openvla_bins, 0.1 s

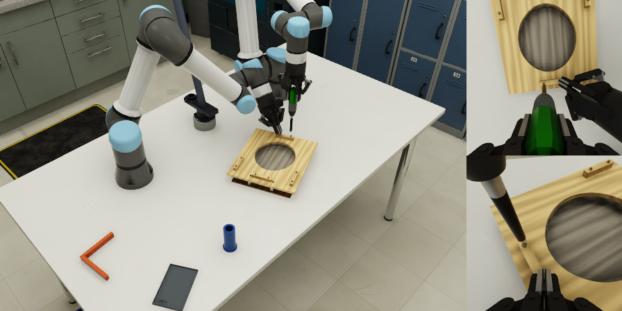R 183 -112 1844, 39 91 12, -81 40 -43, 1. L 231 -232 1708, 2 77 64, -85 -32 42, 30. Camera 1202, -3 -76 -65

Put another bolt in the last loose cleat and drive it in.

128 128 128 128 128 128 5 129 130 131 128 128 128 55
